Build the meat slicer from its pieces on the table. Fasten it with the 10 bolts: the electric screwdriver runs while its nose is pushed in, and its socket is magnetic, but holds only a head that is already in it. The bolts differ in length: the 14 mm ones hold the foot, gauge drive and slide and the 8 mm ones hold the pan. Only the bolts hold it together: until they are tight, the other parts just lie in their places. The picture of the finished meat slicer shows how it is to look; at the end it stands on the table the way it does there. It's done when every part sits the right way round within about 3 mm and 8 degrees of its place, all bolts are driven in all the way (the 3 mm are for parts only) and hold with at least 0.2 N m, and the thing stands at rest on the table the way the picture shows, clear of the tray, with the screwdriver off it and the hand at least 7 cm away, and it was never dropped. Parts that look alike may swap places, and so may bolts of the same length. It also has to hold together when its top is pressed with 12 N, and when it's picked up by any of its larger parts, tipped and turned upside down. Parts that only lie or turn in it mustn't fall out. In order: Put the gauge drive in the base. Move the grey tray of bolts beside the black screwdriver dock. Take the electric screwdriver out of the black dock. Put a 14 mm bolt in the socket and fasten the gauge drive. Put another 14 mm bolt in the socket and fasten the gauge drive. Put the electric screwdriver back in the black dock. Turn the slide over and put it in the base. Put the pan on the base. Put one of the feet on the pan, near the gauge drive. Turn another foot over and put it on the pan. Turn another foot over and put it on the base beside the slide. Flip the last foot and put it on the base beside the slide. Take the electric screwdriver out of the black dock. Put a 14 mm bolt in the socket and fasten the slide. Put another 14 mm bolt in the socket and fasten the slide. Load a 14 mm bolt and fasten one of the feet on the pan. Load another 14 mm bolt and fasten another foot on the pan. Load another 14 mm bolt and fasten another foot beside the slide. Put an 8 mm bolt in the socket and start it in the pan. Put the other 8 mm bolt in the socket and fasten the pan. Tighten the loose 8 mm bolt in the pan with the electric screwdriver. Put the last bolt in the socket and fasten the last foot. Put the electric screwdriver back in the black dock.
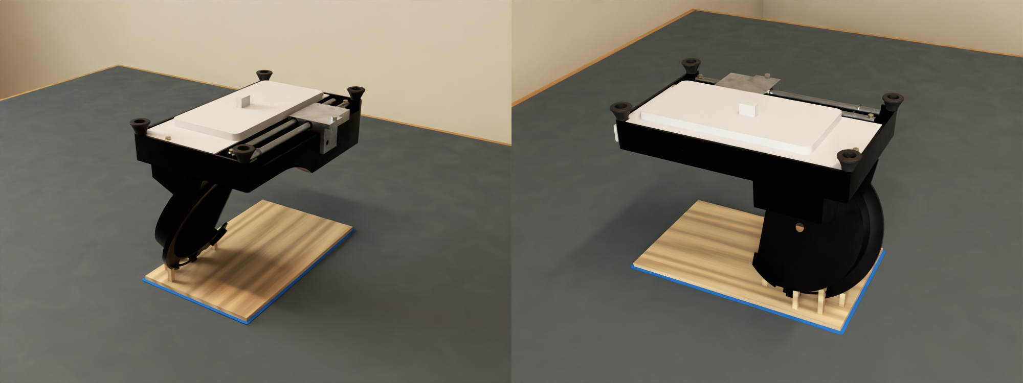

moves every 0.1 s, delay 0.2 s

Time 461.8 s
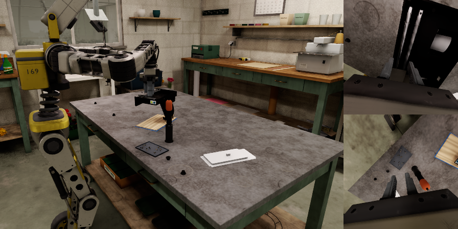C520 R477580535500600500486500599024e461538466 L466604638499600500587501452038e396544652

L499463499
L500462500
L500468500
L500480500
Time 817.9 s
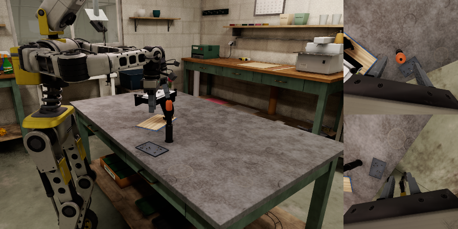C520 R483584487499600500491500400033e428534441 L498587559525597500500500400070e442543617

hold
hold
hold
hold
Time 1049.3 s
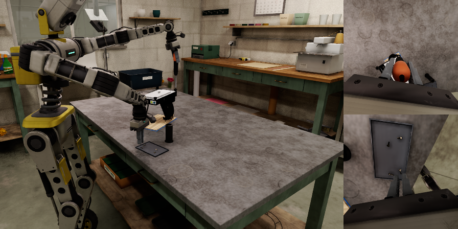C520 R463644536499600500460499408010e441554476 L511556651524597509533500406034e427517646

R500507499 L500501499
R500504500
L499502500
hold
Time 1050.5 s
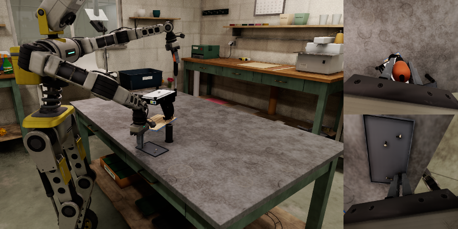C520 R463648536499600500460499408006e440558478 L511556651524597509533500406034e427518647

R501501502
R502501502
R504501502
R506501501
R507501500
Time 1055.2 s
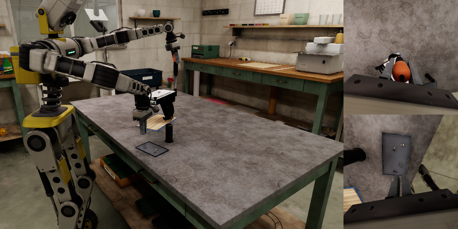C520 R467630536499600500460500408008e442548474 L511557651524597509533500406034e427518647

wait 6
L500500500
L500501500
L500501500
L500501500
L500501500
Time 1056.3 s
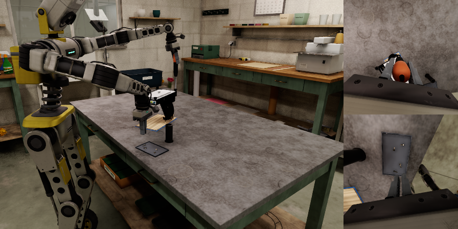C520 R467630536499600500460500408008e442548474 L511558651524597509533500406034e427518647

L500501499
L500501499
hold
hold
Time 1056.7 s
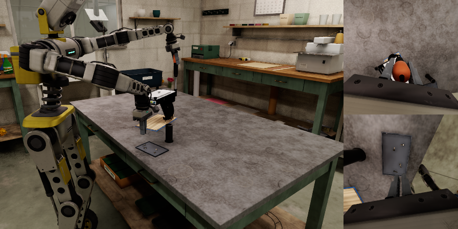C520 R467630536499600500460500408008e442548474 L511558651524597509533500406034e427518647

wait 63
R500501500 L500500500
R500506500 L500501500
R499513500 L500502500
R499523500500499500500 L500504500
R500532500 L500506500
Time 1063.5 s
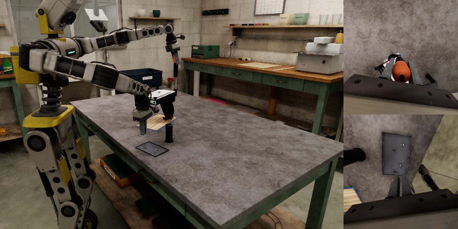C520 R467631536499600500460500408008e442548474 L511558651524597509533500406034e427518647

R501532500500499499500e498515509 L500507500
R501526500500499499500 L500507501
R501518500 L500506501
R500512499
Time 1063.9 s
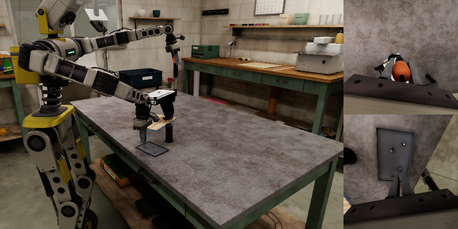C520 R467643536499600500461500408008e441555477 L511559650524597509533500406034e426519648

R500508500
R501505500
R500503500 L501506501
R500502500500500500503
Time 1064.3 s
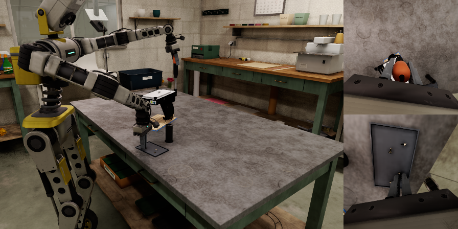C520 R467649535500600500462500408008e440558479 L511559651524597509533500406034e426519648

R500501500500500500503
R500501500500500500497 L500506501
hold
hold
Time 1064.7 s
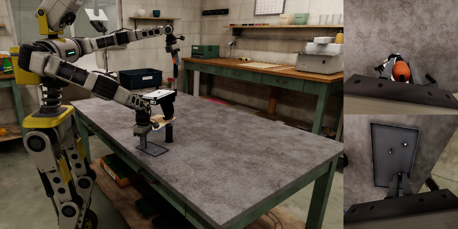C520 R467649536500600500462500408010e440559479 L511560651524597509533500406034e427519647

R501501500
R502501500
R503501500
R504501499
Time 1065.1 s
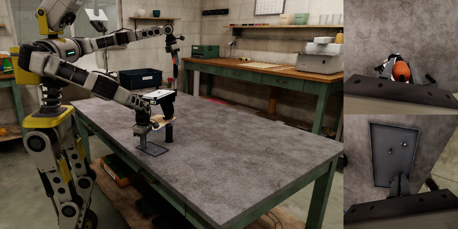C520 R467649535500600500462500408004e440559479 L510560651524597509533500406034e426520648

hold
R502501500500500500495 L501506500
R502501500
hold
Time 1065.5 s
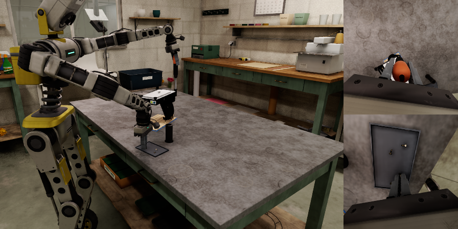C520 R468649535500600500462500408004e440559479 L510560651524597509533500406034e426520648

hold
L500506500
hold
hold
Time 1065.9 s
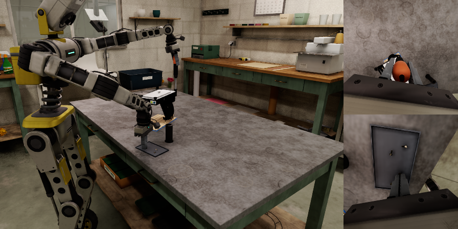C520 R468649535500600500462500408002e440559479 L511560651524597509533500406034e426520648

hold
hold
hold
L501506501
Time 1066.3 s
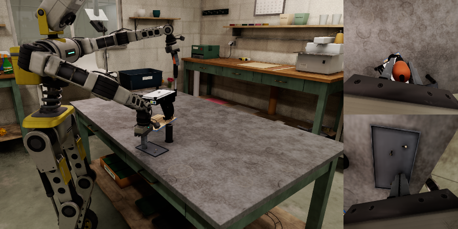C520 R468649535500600500462500408002e440559479 L510560650524597509533500406034e426520648

hold
hold
L500506500
hold
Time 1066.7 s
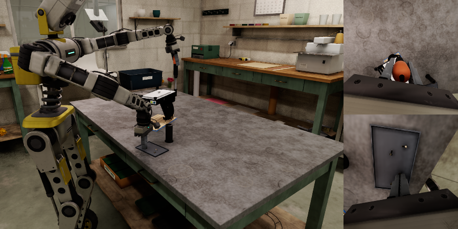C520 R468649535500600500462500408002e440559479 L511560651524597509533500406034e426520648

hold
hold
hold
hold
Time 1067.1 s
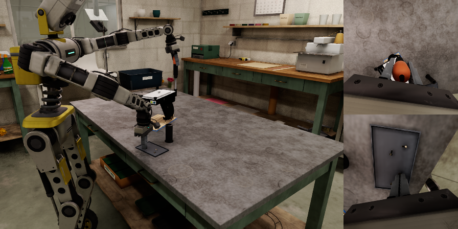C520 R468649535500600500462500408002e440559479 L510560651524597509533500406034e426520648

L500506500
hold
hold
hold
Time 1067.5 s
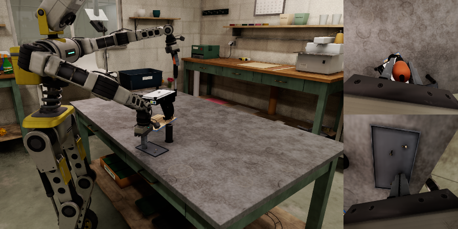C520 R468649535500600500462500408002e440559479 L510560651524597509533500406034e426520648

hold
L500506500
hold
L501506500
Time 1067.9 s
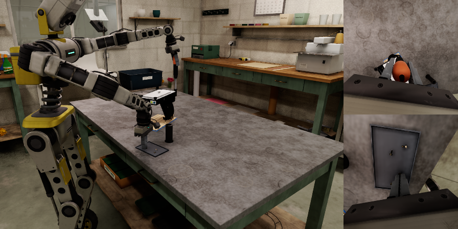C520 R468649535500600500462500408002e440559479 L510560650524597509533500406034e426520648

hold
hold
hold
L501506500
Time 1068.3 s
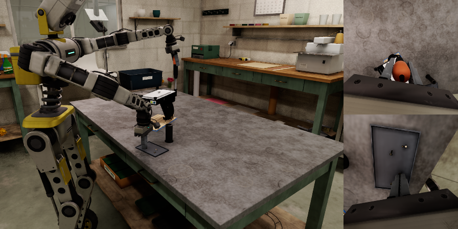C520 R468649535500600500462500408002e440559479 L511561650524597509533500406034e426520648

hold
hold
hold
hold
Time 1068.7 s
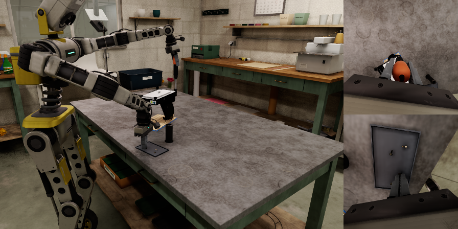C520 R468649535500600501462500408002e440559479 L511561651524597509533500406034e426520648

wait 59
R500500500
R500497500
R501493500
R501488500500501500500
R501485500500504500500
R500486500500510501500
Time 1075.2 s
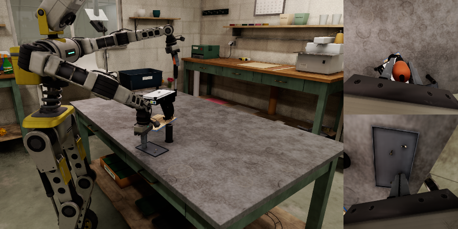C520 R468647535500600500462500408002e440558478 L511561651524597509533500406034e426520648

R499489500500516501500
R500493500499522500500e501495499 L501505501
R500496500499526500500 L501502501
R499498500500528500500 L500498501
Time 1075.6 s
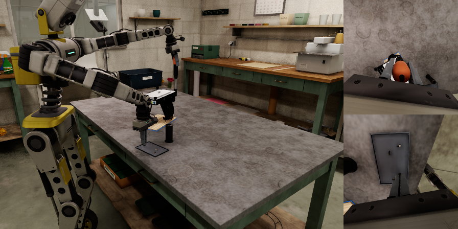C520 R468641535500600500445500417002e441555476 L511561651524597509533500406034e426520648

R498498499500529500500 L500492500
R499498499499529500500 L500486500
R499497499499529500500 L500477500
R498498499499529499500e500499500 L499475498
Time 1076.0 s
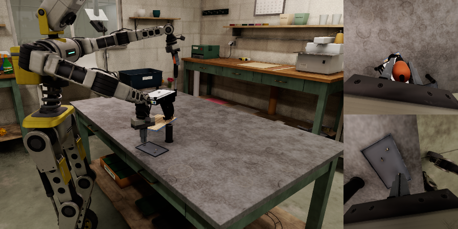C520 R467640535500600499415499447002e441555475 L511559651524597508533500406034e427519647

R498499498499529499500 L498478495
R499498499498529500500 L495484488
R498498498498529500500 L490491480
R498497499498529500500 L487498471e491497510
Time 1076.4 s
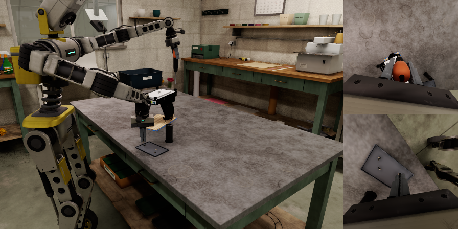C520 R467639534500600498401500489002e441555475 L510549649524597509533500406034e427515645

R498497499497529501500 L484502464
R498498499497529501500 L482504460
R498499499497529501500e501500505 L482505458
R498498499496529502500 L482505458
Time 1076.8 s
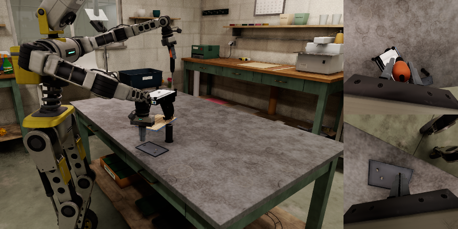C520 R466638534497600494406499533002e440556476 L504549636524597509533500406034e424514649

R497497499496529504500 L482504457
R496498499496529505500 L482504457e503496495
R496498499496529505500 L483504458
R496498500496529506500 L484502458
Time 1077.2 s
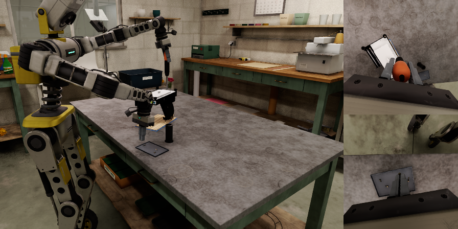C520 R465637533489599491430499571002e440557478 L496551617524597509533500406034e423515650

R496497501496528507500 L484502458
R496497500496528508500e500502504 L483503459
R496497500497529509500 L482504459e509495485
R496497501499528510500 L482504458
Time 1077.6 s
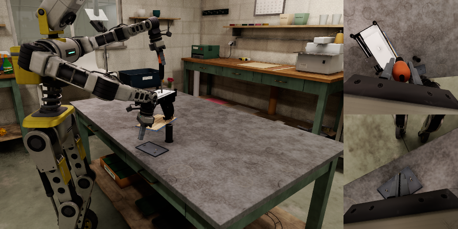C520 R463636533475597492467499594002e440559480 L489553598524597509533500406034e426513646

R496497502500528511500 L483504457
R496497502501527512500 L484505457
R497496503502527512500 L484507458e512496476
R497497503504527512500 L483509459
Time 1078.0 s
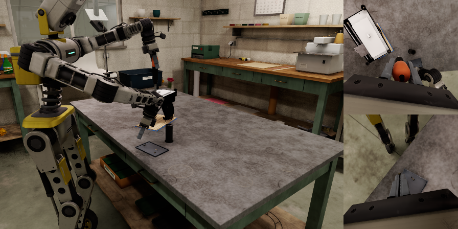C520 R462634534459591505510499599002e439561480 L481555580524597509533500406034e431512638

R497496504506526512500 L483510460
R497496504507526513500 L483513461
R499496504508525513500e491509484 L483516463
R499496505510525512500 L483521464
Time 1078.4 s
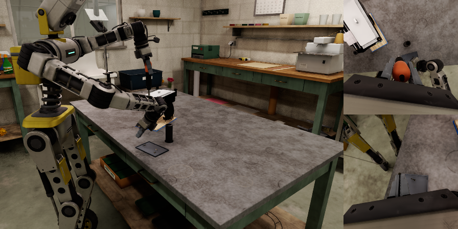C520 R460633536449581530549499587002e437565476 L474560562524597509534500406034e437511626

R500495505512525512500 L485523466
R500495505514524511500 L487523470e507507474
R501494505515524510500 L490519477
R502494505516524509500 L493512485
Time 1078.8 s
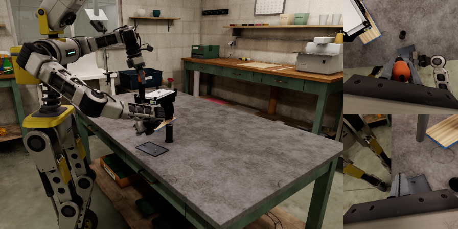C520 R460631538452564561579499562002e431570467 L467570546524597509533500406034e441514614

R503494504518524508500 L496506492
R503494503519523506500 L499502497
R503494503519521505500 L500500499
R503494502517519503500
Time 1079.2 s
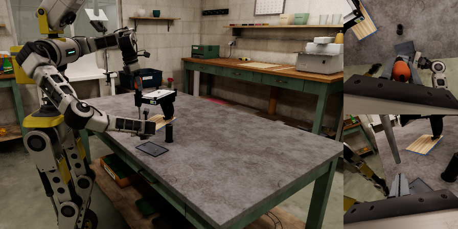C520 R461628540473539588596499529002e420578458 L465575540524597509533500406034e443516607

R502495501514515502500e477514494
R502497500510510501500
R501498500506506501500
hold
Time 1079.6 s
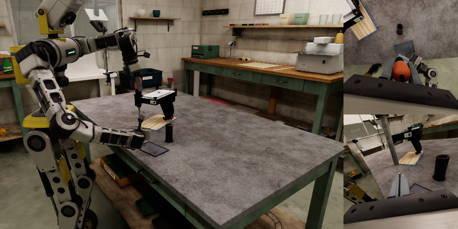C520 R463626540496516599600500504002e408586454 L465575540524597509533500406034e443516606

hold
hold
hold
hold
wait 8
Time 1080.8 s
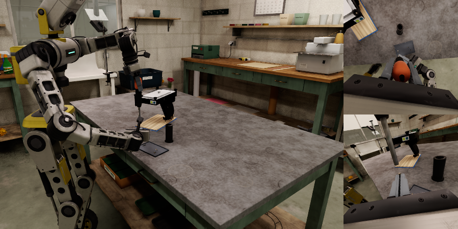C520 R463625540500513599600501500002e406588454 L465575540524597509533500406034e443516607

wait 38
L500503501
L500507501
L499510501
L499511500
R500500500 L499508500
L500504500
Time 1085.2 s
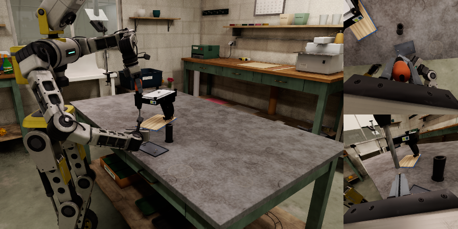C520 R463625540500513599600501500002e406588454 L465578540524597509533500406034e443518607

L500502500
L500502501
L500502501
L500501500
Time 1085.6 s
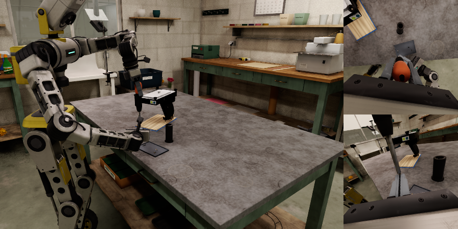C520 R463625540500513599600501500002e406588454 L465581540524597509533500406034e443520607

R500499500
hold
hold
hold
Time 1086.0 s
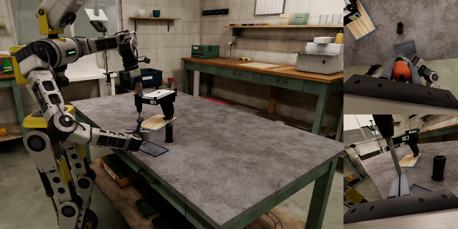C520 R463626540500513599600501500002e406588454 L465581540524597509533500406034e443520607

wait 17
L500500500500504500500
L500500499500511500500
L500500499500518500500e499498507
L500501498500524500500
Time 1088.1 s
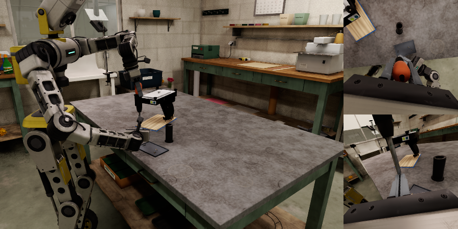C520 R463625540500513599600501500002e406588454 L465581540524597507529500404034e443520607

L500500498500527500500
L500499498500528500500
L500499498500528500500
L499500498500528500500e498502510
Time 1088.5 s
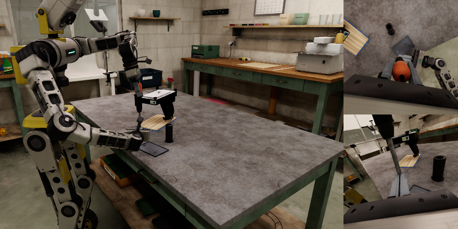C520 R463625540500513599600501500002e406588454 L465582540525597498492500400034e443520611

L499500498500528500500
L499499498500528500500
L499499498500524500500
L499499499500518500500
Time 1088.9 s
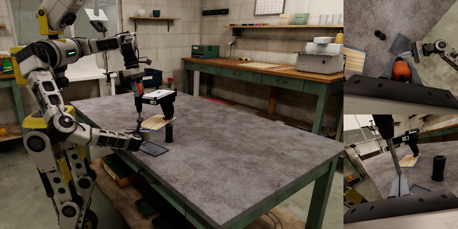C520 R463625540500513599600501500002e406588454 L465582539522597488451500413034e442522616

L500500500500503500500
L501500501500487500500e501495496
L500501501500481500500
L500501501500484500500
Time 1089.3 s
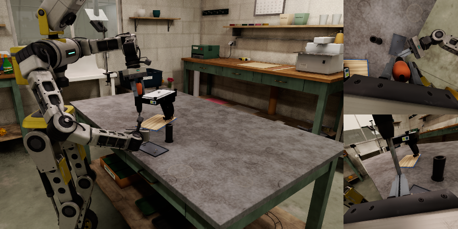C520 R463625540500513599600501500002e406588453 L465582538520597484439500421034e442523618

L500501501500491500500
L500500500500496500500
hold
hold
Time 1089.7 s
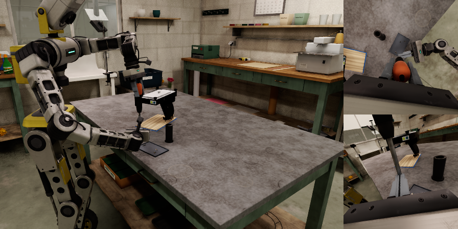C520 R463626540500513599600501500002e406587454 L465582539523597489455500411034e442522616

L500500500
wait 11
R500499500501500500514
R500499500501500500513
hold
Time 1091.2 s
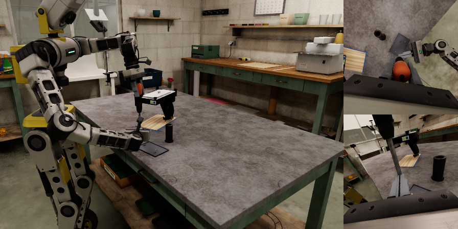C520 R463625540500513599600501500002e406587454 L465582539523597489456500410034e442522616

hold
L500498500
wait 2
L500498500
L500496500
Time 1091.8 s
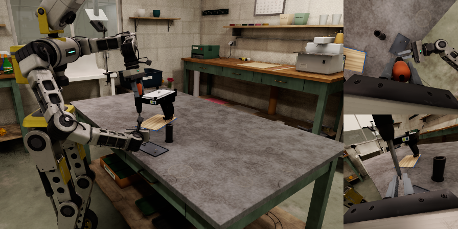C520 R463625540500512599600501500015e406587454 L465582539523597489456500410034e442522616

L500493500
L500491501
L501489501
L500488500
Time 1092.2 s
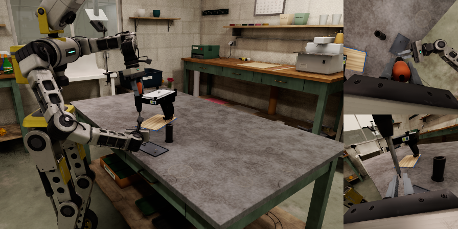C520 R463625540500512599600501500015e406587454 L465580539523597489456500410034e442521616

L500489500
L500491500
L500494500
hold
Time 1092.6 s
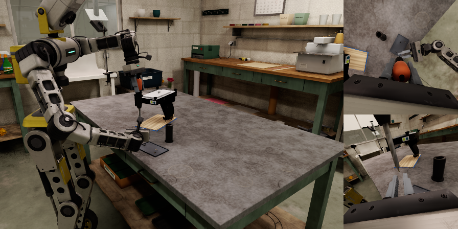C520 R463625540500512599600501500015e406587454 L465576539523597489455500410034e442519616

hold
hold
hold
hold
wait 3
